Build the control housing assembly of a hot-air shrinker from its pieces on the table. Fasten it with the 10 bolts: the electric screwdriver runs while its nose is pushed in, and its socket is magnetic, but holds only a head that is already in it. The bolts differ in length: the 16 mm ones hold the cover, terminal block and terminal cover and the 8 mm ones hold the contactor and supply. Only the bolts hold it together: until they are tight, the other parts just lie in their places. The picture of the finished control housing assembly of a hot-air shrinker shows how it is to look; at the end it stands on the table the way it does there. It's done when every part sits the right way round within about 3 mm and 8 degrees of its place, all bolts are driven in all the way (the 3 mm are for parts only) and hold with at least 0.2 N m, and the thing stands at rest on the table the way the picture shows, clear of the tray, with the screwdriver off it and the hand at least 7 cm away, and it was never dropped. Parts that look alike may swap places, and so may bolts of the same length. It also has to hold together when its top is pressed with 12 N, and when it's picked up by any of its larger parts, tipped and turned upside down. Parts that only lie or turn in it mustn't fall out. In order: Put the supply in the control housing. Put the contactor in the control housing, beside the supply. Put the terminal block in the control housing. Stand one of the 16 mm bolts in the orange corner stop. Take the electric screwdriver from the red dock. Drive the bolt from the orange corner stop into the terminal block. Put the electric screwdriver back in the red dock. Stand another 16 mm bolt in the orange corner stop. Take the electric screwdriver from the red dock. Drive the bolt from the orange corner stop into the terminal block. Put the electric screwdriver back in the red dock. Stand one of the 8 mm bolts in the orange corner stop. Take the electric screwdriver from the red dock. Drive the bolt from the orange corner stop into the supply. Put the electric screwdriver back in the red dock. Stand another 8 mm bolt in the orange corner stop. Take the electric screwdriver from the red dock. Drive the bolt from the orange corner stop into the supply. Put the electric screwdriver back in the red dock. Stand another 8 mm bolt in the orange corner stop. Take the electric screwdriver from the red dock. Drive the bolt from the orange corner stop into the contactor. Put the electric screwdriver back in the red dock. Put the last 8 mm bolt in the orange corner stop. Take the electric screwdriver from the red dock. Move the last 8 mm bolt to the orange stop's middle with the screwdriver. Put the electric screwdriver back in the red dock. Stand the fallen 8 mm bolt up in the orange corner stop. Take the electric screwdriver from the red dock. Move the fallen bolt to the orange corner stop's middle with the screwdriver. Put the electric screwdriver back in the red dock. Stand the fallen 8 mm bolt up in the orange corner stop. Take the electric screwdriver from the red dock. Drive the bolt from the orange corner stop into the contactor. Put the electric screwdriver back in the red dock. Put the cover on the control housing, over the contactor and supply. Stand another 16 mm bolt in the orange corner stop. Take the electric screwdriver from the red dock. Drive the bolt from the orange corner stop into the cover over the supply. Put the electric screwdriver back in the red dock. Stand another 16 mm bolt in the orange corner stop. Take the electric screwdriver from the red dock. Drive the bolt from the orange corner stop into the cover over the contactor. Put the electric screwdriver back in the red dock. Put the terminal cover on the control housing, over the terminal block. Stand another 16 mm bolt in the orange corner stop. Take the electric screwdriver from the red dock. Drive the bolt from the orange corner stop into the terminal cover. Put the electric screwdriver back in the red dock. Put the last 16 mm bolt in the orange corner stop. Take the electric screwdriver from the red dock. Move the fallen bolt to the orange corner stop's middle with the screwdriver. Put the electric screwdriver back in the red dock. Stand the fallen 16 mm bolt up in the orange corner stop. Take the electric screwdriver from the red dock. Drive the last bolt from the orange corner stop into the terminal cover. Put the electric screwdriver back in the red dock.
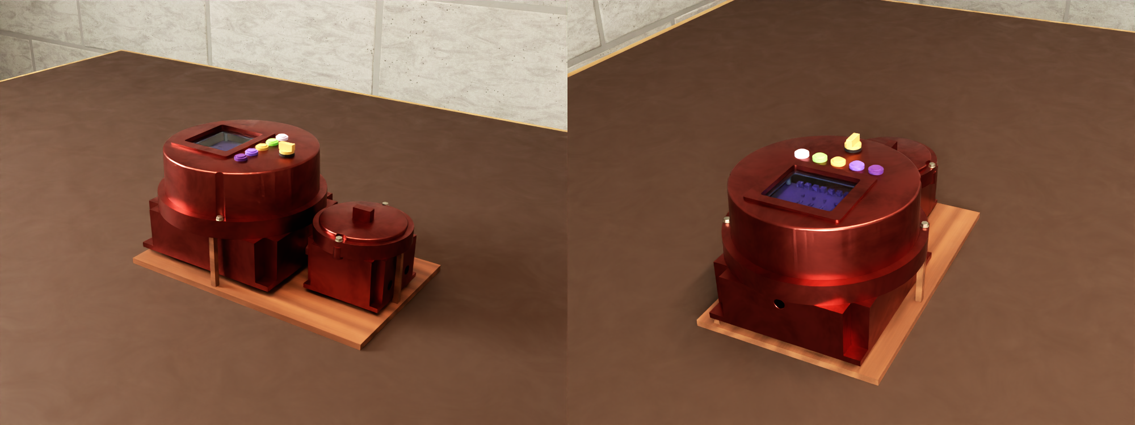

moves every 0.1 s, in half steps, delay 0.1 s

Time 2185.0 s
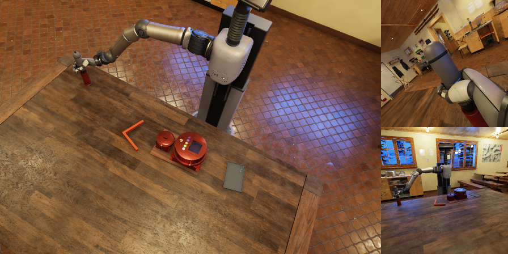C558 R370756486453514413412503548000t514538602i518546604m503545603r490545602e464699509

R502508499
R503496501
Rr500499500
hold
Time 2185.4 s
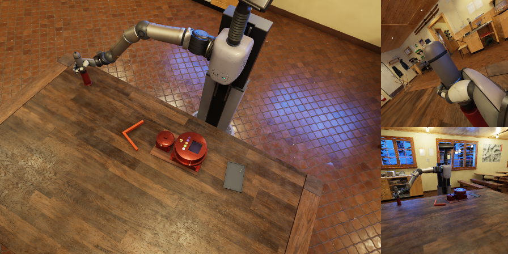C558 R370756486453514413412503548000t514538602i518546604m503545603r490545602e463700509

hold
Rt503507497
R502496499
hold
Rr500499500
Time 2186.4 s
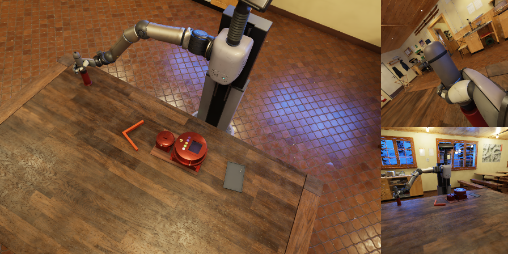C558 R370756486453513413412502548000t514538602i518547605m503545603r490543602e463700509

Rt500497500i500503500m500505500r500505500
Rt499490501i500509500m500509501r500510500
Rt499486501i500511500m500509501
Rt499487501i500508500m500507501r500509500
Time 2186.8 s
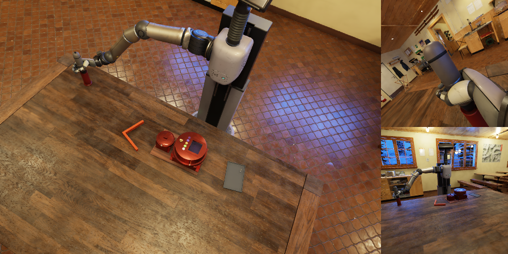C558 R370756486453513413412502548005t514533603i518551604m503550604r490549602e463700509

Rt499493501i500503501m500504501
hold
Rt500492501i500507501m500509501r500509500
Rt500490500i500510500m500510500r500511500
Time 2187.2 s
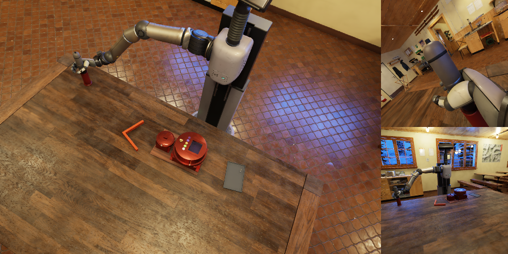C558 R370756486453513413412502548025t513521604i518558605m503558605r490558602e463700509

Rt500491500m500509500
hold
Ri500501500
hold
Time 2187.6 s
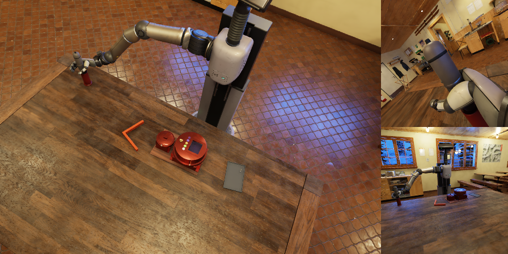C558 R370756486453513413412502548044t513511604i518568605m503568605r490568602e463700509

Rt500493500i500507500m500507500r500507500
Rt500487500i500512500m500513500r500512500
Ri500511500
hold
hold
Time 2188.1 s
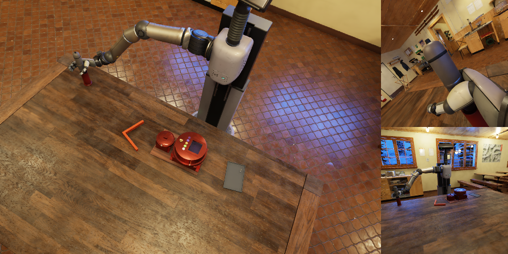C558 R370756486453513413412502548065t513501605i518578606m503579605r490579602e463700509

hold
R506496506
R512494519
R522494536
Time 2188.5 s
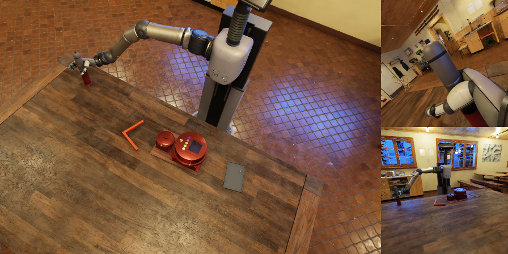C558 R370756487453514413412502548070t513498604i518580606m503581605r490580602e464700509

R532496555
R542498571
R545496580
R541494573
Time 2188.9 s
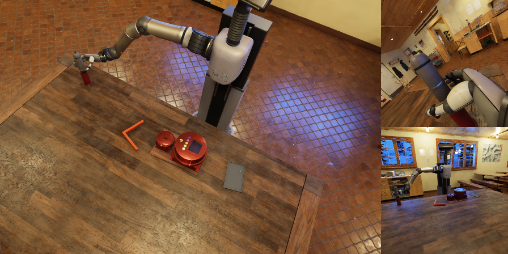C558 R376756497453513413412502548070t513498604i518580606m503581605r490580602e465697513

R531494558
R519496535
R511498517
hold
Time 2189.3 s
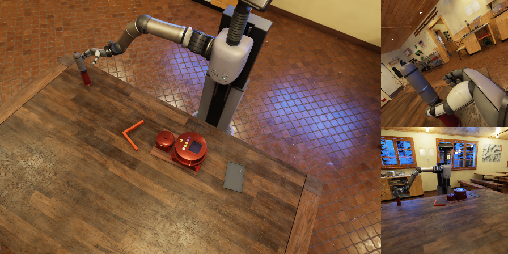C558 R381755506453513413412502548070t513498604i518580606m503581605r490580602e465694513

hold
hold
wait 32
R508498497
R518498496
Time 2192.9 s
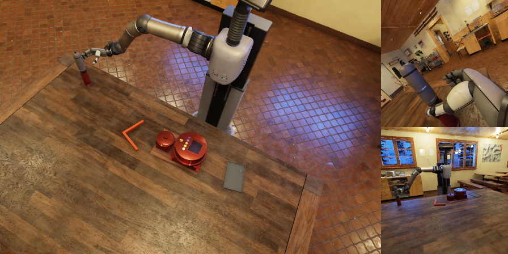C558 R381755507453513413412502548070t513498604i518580606m503581605r490580602e465694513

R535498495
R552498493
R566498492
R575498491
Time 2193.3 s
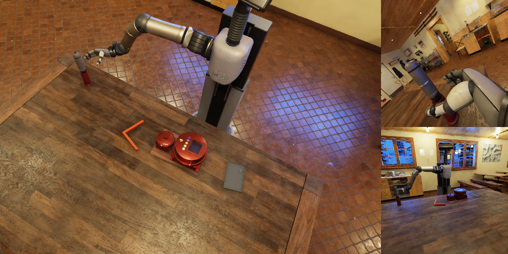C558 R388756506453514413412502548070t513498604i518580606m503581605r490580602e464691510

R573496492
R561498495
R541498498
R522500498
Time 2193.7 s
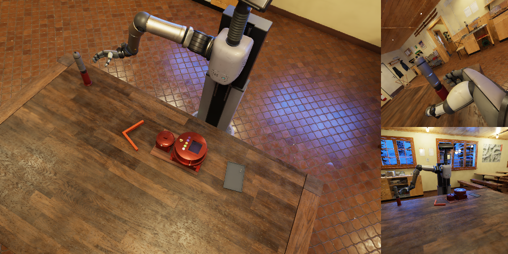C558 R400755505452514413412502548070t513498604i518580606m503581605r490580602e464686506

hold
hold
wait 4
B499500504
B498499512
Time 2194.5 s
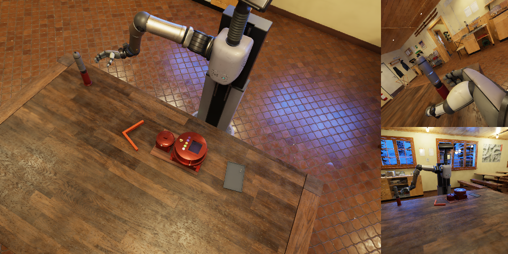C558 R401756505453513413412502548070t513498604i518580606m503581605r490580602e464686506

B497499521
B495499530
B494498539
B492497547
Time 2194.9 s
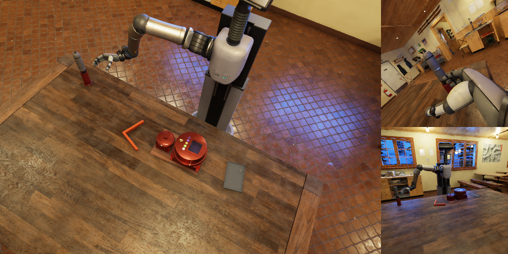C558 R401756496458513410410502543070t513498604i518580606m503581605r490580602e463686501

B491497554
B490497561
B490496567
B489496572
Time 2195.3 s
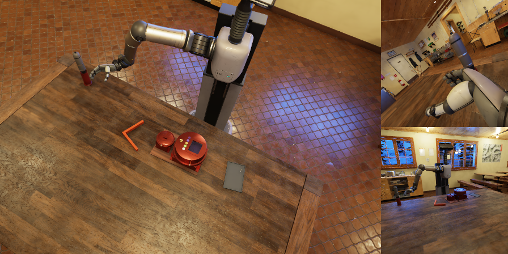C558 R402756472473513405404502528070t513498604i518580606m503581605r490580602e463686487

R502498499 B488495575
B487495578
B487495580
B487496581
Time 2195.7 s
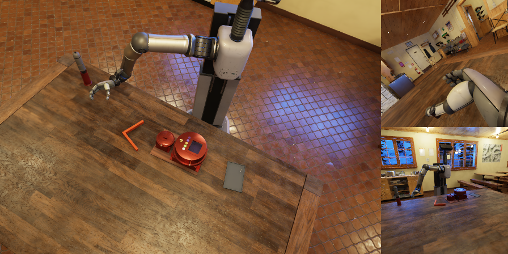C558 R410756439495513401400502505070t513498604i518580606m503581605r490580602e466686467

B488495581
B488495580
B488495577
B488496574
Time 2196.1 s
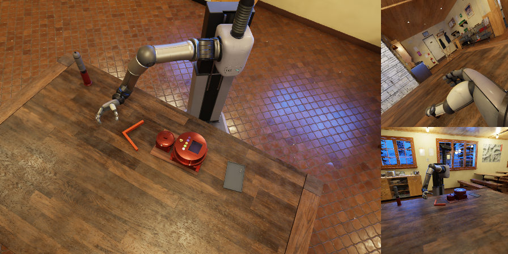C558 R427755406519513403402502481070t513498604i518580606m503581605r490580602e475686447

B489496570
B490497564
B491497557
B492497550
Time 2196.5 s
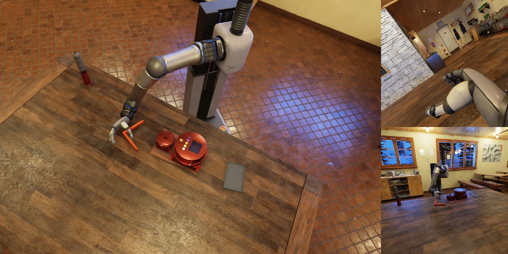C558 R448756382540513409408502460070t513498604i518580606m503581605r490580602e486686432

B493498543
B494498535
B496499526
B497499517
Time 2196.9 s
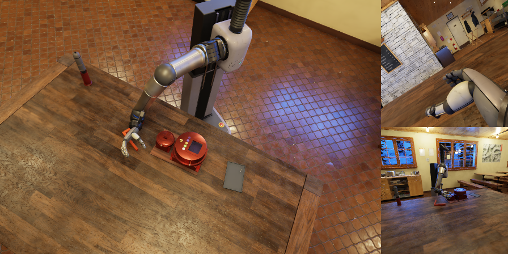C558 R464756369551513415414502448070t513498604i518580606m503581605r490580602e494686424

B499500508
hold
hold
hold
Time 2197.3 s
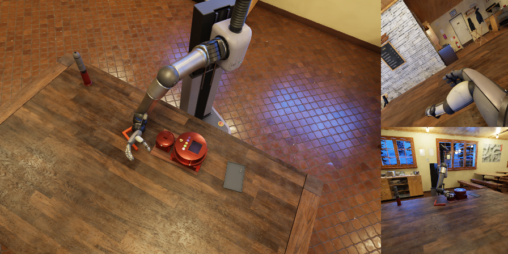C558 R468756367554513417416502446070t513498604i518580606m503581605r490580602e497686422

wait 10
Rm500499500
Rt500499500i498503500m500490499r500496500
Rt500496500i497506499m501470488r500480496
Rt500493499i496507498m502459468r501456476
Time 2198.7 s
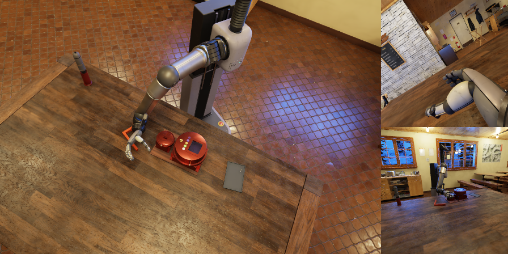C558 R468756367554513417416502446070t513497604i518581606m503578605r490580602e497686422

Rt500493499i496506499m502469462r501459461
Rm501485473r502476460
hold
Rm500499494r500501491
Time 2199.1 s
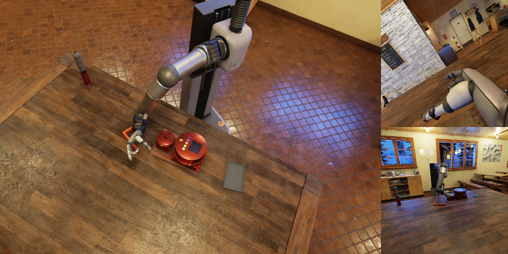C558 R468756367554513417416502446061t512490603i513589604m505538568r491534566e497686422

Rr500500497
hold
hold
hold
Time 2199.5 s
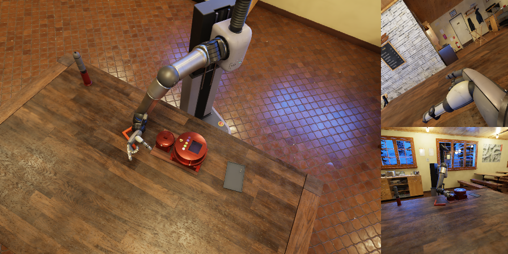C558 R468756367554513417416502446061t512489603i513589603m505537562r491534556e497686422

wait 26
Rt500501500i500498501
R510496501499498503500t500508501i500489498
R526494500499496506500t500511497i500483490
R548488498499490510500t500514492i500485488
R572482495497486514500t500513487i500490489
R593476494497480518500t500511489i501490495
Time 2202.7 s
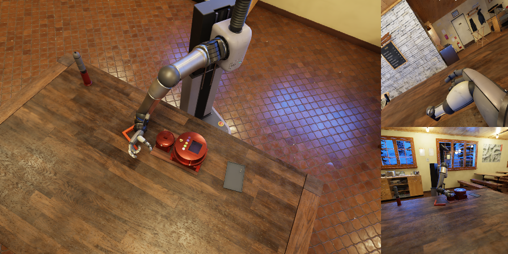C558 R472755366556515418417499444040t513501601i513572596m505537562r491534556e498685421

R608470492496476524500t501511493i502490498
R618468493495472526500t501510497i501488500
R622470492496472528500t501512499i501488500
R623474497495470529500t501509500i501493500
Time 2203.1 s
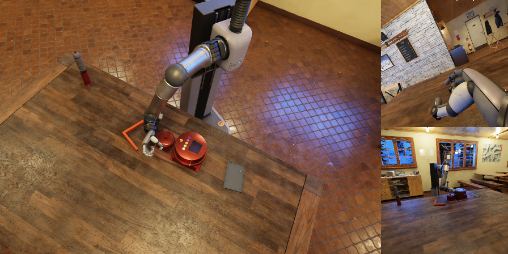C558 R490751365564521426427488433021t513515591i514560591m505537562r491534556e506678417

R625478500495470529500i501495500
R623480504495468529500t501505500
R622484507496468531500t500502500i500499500
R614488514496468531500t500501498i501493497m500500499r500500499
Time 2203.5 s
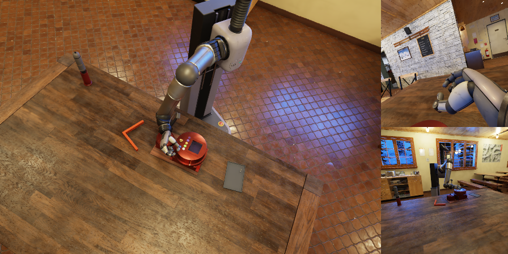C558 R512747364571532438443474422007t514524591i515552592m505537562r491534556e516672414

R608492518496468531500t501508496i502487494m500500497r500500497
R598498522496468531500t502514492i504483490e569486490
R589502522494468532500t501513494i502490494m500500497
R581506520494468532500t499497503i498509505m500500502r500500502
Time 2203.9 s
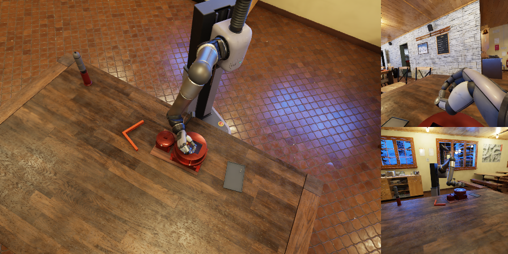C558 R530746366574543449463464414000t515529588i516543588m505537560r491534554e528667412

R574504520496468531500
R568506519496468531500
R563506518496468531500m500500502
R556508515496468531500m500500501
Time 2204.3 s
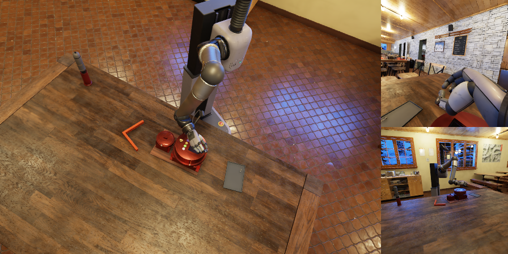C558 R545747370573559464491456410001t514529590i515549591m505537561r491534555e540665411

R551512511496468531500
R549516507496468531500
R547518504494468532500
R545520500493468530500
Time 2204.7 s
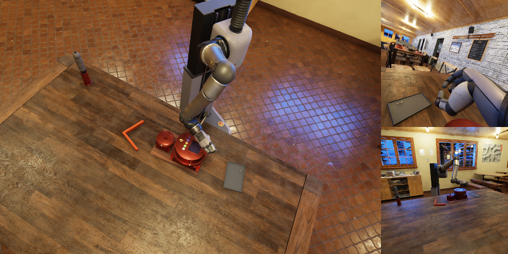C558 R555750372566572477518455412002t514528590i515550592m505536562r491534555e550665412

R543524497496470531500
R545528493496470531500e559518508
R548532489496470531500
R553536486494468532500
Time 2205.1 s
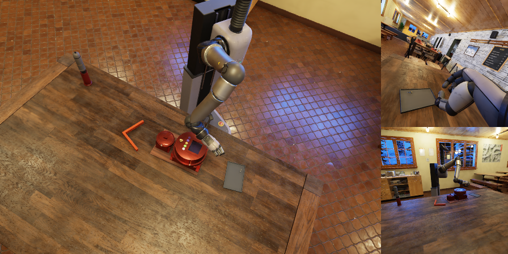C558 R562755372554583486543459419002t514528590i515550592m505536562r491534555e560667413

R557538486494468532500
R562542483496468531500
R568544481496470531500
R571548477493470530500
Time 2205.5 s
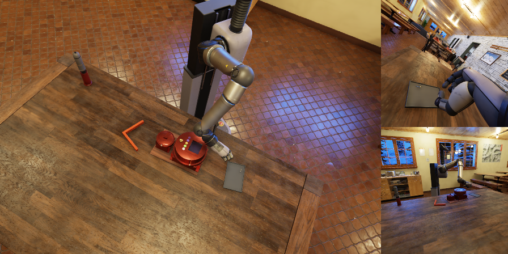C558 R571763369539592494565467431002t514528590i515550592m505536562r491534555e570671414

R572550476493470530500
R575550477493470530500
R575550477496470531500e548550517
R564550482495474526500
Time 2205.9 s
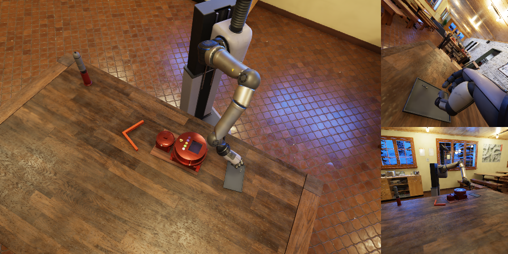C558 R584772364522597497582480446002t514528590i515550592m505536562r491534555e579679416

R550548486495480519500
R531546493496490512500
R515542498499496506500
R506532501
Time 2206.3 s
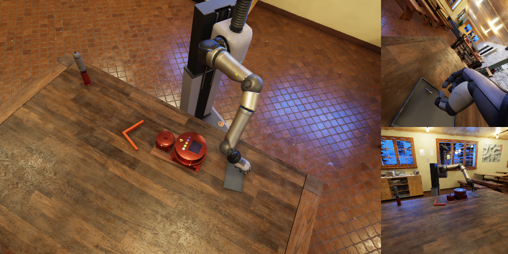C558 R593781360509600497590491458002t514528590i515550592m505536562r491534555e584687418

hold
hold
R501498502
hold
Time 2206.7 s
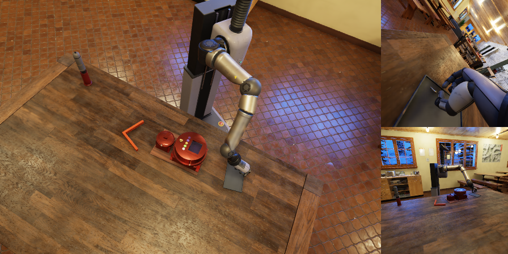C558 R593785360508600497591491459002t514528590i515550592m505536562r491534555e584691417

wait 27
R502502503
R503504505
R504508507
R504508507
R504510507500502500500
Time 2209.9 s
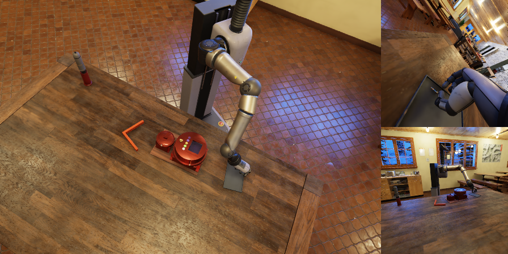C558 R594786361508600497591491459002t514528590i515550592m505536562r491534555e584691417

R503510508
R501510506
R500508504
R501506502
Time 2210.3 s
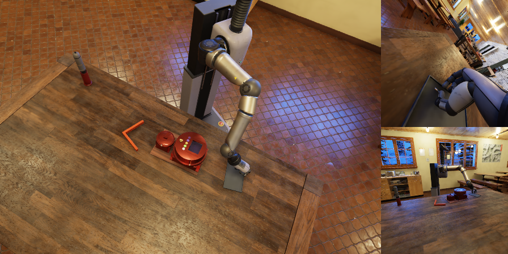C558 R594788362508600497590491458002t514528590i515550592m505536562r491534555e584692417

R500506500
hold
R498504501
R499504503
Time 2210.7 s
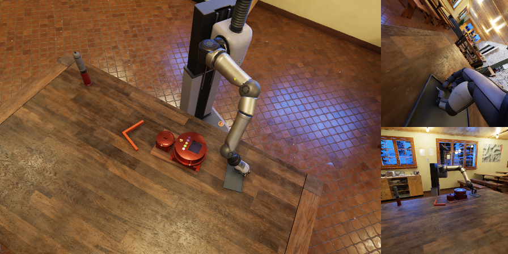C558 R594790361508600497590491458002t514528590i515550592m505536562r491534555e584693417

R501504502
R501504502
hold
R498502501
